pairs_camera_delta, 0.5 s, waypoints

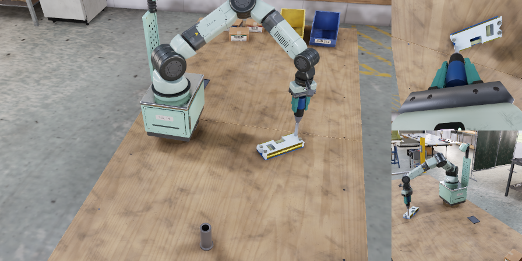R 429 -95 1628, 5 76 64, -97 19 -15, 38. Camera 1183, -5 -76 -65

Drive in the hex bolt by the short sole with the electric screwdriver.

position x=+0 y=+2 z=+3 grip=-38
